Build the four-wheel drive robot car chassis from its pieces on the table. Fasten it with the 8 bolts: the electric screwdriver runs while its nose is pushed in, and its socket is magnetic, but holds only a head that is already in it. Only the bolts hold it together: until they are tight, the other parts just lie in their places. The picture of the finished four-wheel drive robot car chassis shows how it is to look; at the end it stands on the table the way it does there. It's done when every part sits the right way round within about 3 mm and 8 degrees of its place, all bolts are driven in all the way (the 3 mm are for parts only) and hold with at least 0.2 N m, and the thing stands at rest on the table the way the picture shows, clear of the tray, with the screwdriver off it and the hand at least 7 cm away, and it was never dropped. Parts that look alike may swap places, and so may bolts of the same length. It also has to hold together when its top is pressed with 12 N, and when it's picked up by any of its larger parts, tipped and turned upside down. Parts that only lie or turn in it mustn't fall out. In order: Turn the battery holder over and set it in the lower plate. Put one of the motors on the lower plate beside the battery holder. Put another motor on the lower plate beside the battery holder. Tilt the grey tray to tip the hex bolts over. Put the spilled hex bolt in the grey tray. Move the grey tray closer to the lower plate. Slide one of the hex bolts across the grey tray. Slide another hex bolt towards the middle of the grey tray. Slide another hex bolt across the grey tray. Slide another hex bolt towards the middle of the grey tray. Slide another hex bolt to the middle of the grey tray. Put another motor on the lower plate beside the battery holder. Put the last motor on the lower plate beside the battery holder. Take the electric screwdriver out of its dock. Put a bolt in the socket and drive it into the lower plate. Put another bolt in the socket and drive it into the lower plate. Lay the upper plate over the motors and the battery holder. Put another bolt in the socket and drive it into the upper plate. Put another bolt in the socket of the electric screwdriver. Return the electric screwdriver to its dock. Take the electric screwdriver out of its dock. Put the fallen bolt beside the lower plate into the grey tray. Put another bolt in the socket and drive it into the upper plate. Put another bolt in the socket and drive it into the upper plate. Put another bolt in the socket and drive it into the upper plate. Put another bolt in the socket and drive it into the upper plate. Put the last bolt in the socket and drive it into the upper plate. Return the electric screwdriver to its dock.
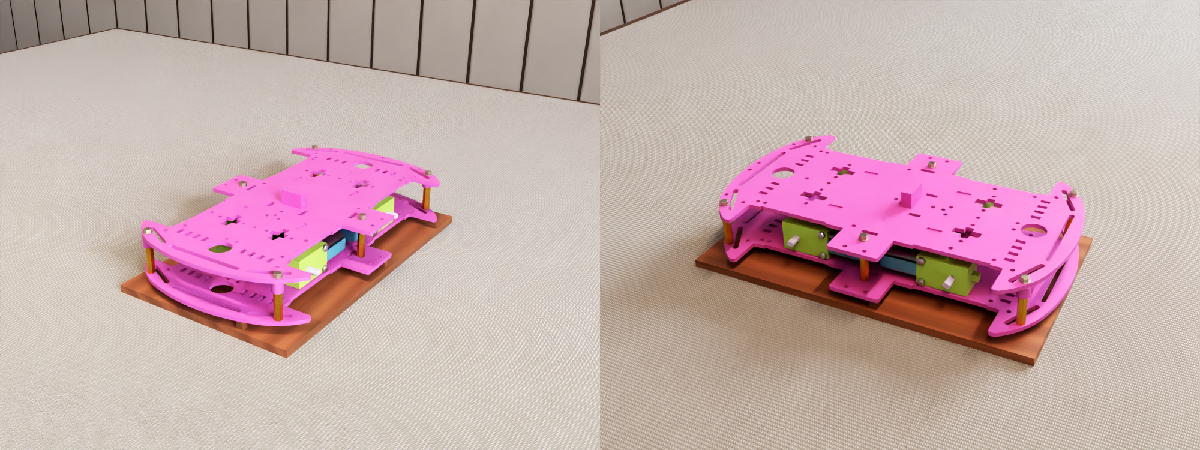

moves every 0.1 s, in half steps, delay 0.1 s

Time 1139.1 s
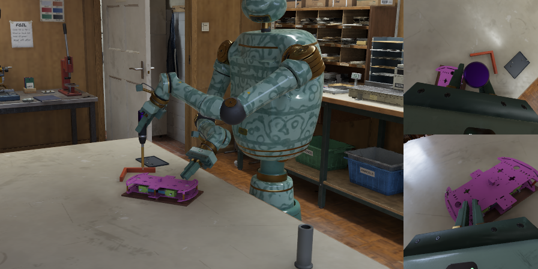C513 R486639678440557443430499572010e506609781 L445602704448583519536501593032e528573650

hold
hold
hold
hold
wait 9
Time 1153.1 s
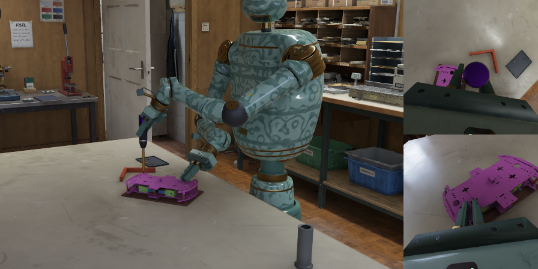C513 R486641678440556443430499572010e506609781 L446606704448583519536501593032e529575650

L497504496
hold
L499504496
L500500498
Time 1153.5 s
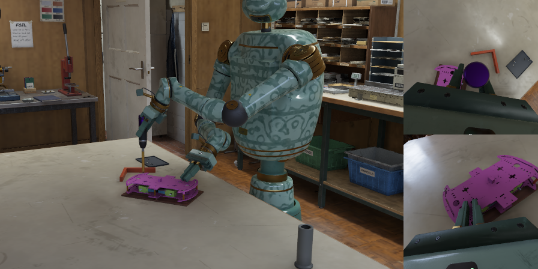C513 R486641678440556443430499572010e506609781 L446607703448583519536501593032e529576650

L500500500
L500502502
L500504502
L500506502
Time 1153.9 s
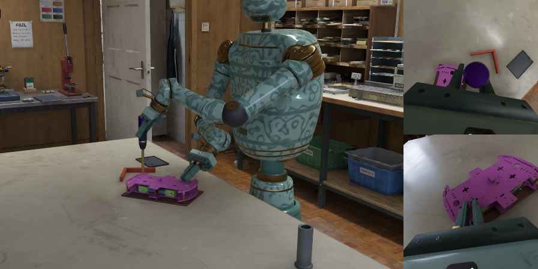C513 R486641678440556443430499572010e506609781 L446607703448583519536501593032e529576650

L500508502
hold
L503506504
L502504502
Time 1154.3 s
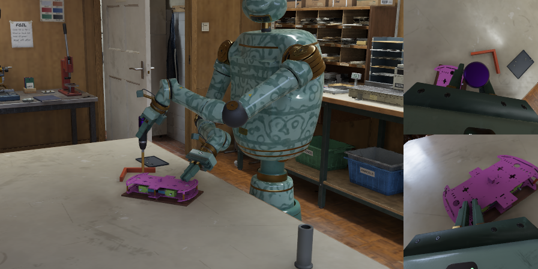C513 R486641678440556443430499572010e506609781 L446608704447583519536502593032e529576651

hold
L500504498
L500506498
hold
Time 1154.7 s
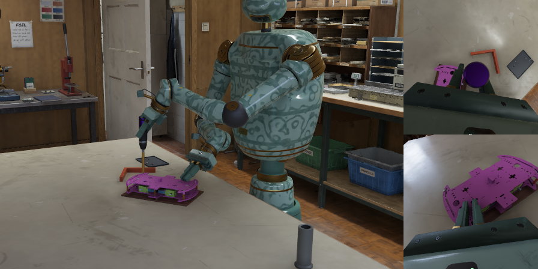C513 R486641678440556443430499572010e506609781 L446608704447583519536501593032e530576650

L499504496
hold
L499506496
L500506498
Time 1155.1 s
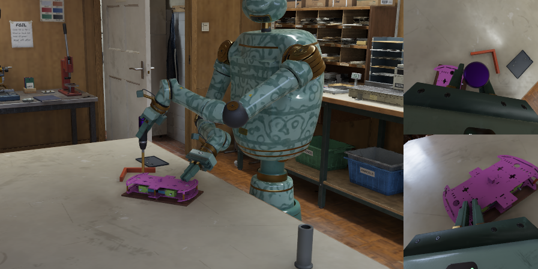C513 R486641678440556443430499572010e506609781 L446608703448583520536500593032e530576650

L500504500
hold
L500506500
hold
hold
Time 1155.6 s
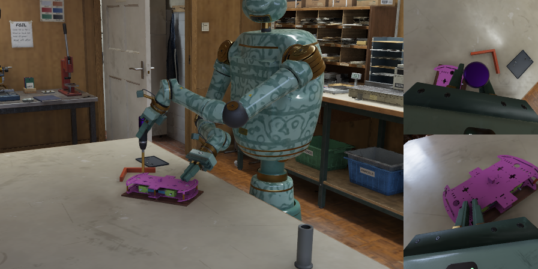C513 R486641678440556443430499572010e506609781 L446608703447583519536501593032e530576650

hold
hold
Le510528525
hold
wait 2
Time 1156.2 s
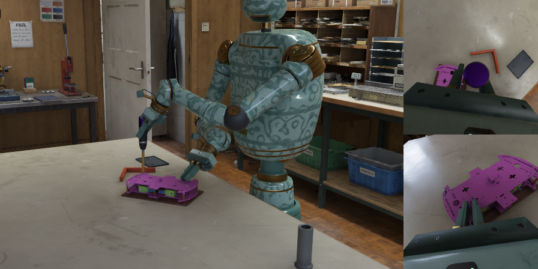C513 R486641678440556443430499572010e506609781 L446608703447583519536501593032e531580653

hold
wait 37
L500508500
L500512500
L500512500
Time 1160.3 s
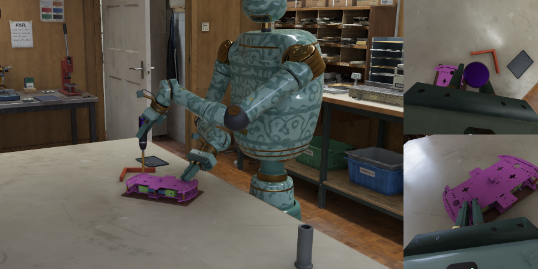C513 R486641678440556443430499572010e506609781 L446608704447583519536501593032e531580653

L500512500
L500512500
L500512498
L500514498
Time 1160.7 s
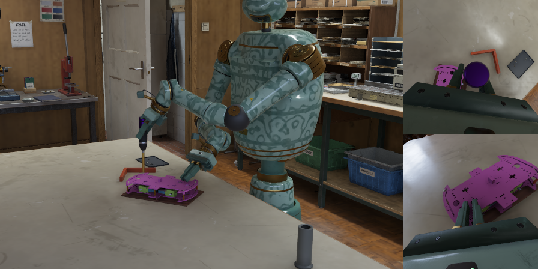C513 R486641678440556443430499572010e506609781 L446609704447583519536501593032e531580653

hold
L500514500
L500516500
hold
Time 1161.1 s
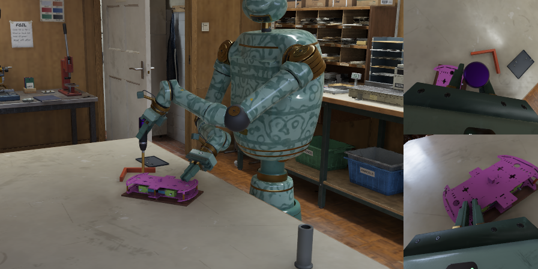C513 R486641678440556443430499572010e506609781 L446609704447583519536501593032e531580653

hold
hold
hold
hold
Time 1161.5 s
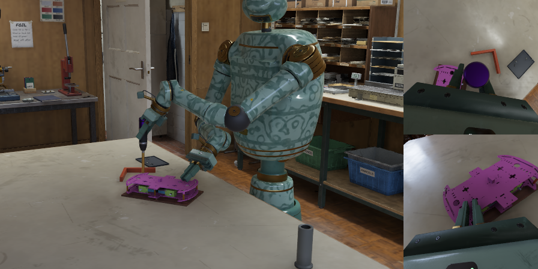C513 R486641678440556443430499572010e506609781 L446609704447583519536501593032e531580653

hold
hold
L498516498
hold
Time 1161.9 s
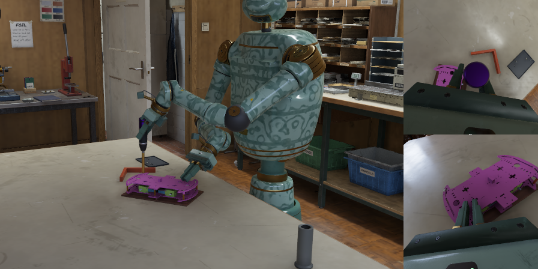C513 R486641678440556443430499572010e506609781 L446609704447583519536501593032e531580654

hold
hold
hold
hold
